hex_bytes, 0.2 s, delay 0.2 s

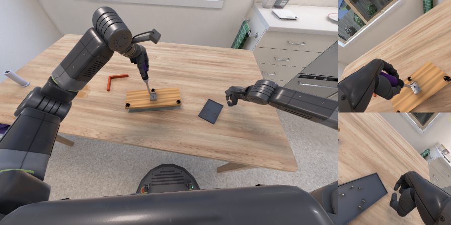R 325 501 383, 0 100 0, 7 0 100, 1, tips 17 36 106, 18 59 108, 7 44 74, -10 40 66, -21 39 60. L -107 330 427, 7 100 -3, -4 -2 -100, 22, tips 13 -25 124, 23 -59 124, 6 -65 124, -11 -44 56, -22 -42 51. Base. Head -3 53. Camera 557, 0 85 53, 100 0 0

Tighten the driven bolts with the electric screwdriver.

8047FD7FD800800800FDE8008008008008008008008008008008008008008008008077FC81A8047E6807EF4800800800800800800800800800800800800800800800800800800800800
